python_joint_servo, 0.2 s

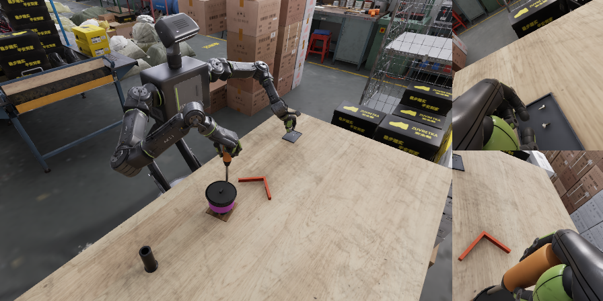R joints 70 45 -44 108 83 -87 6, 472 -147 280, -3 3 -100, 64 77 1, 27, tips 15 27 124, 24 71 125, 6 67 125, -10 43 56, -22 42 51. L joints 52 72 -76 105 38 -89 139, 420 483 22, 21 1 -98, 7 -100 1, 2, tips 17 -34 106, 18 -59 108, 6 -43 74, -10 -40 66, -21 -39 59. Torso joints 380. Base. Camera 950 -672 884, -52 57 -64, 74 67 -1
right.servo_j([1.219, 0.784, -0.762, 1.882, 1.452, -1.510, 0.104])
right.gripper.move(0.027)
right.move_thumb(0.015, 0.027, 0.124)
right.move_index(0.024, 0.071, 0.125)
right.move_middle(0.006, 0.067, 0.125)
right.move_ring(-0.010, 0.043, 0.056)
right.move_little(-0.022, 0.042, 0.051)
left.servo_j([0.900, 1.264, -1.326, 1.841, 0.656, -1.549, 2.428])
left.gripper.move(0.002)
left.move_thumb(0.017, -0.034, 0.106)
left.move_index(0.018, -0.059, 0.108)
left.move_middle(0.006, -0.043, 0.074)
left.move_ring(-0.010, -0.040, 0.066)
left.move_little(-0.021, -0.039, 0.059)
torso.move(0.380)
base.move(0.000, 0.000, 0.000)

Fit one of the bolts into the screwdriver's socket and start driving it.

right.servo_j([1.239, 0.777, -0.759, 1.870, 1.461, -1.524, 0.106])
right.gripper.move(0.013)
right.move_thumb(0.017, 0.047, 0.118)
right.move_index(0.022, 0.059, 0.123)
right.move_middle(0.006, 0.059, 0.123)
right.move_little(-0.021, 0.041, 0.051)
left.move_ring(-0.010, -0.040, 0.065)
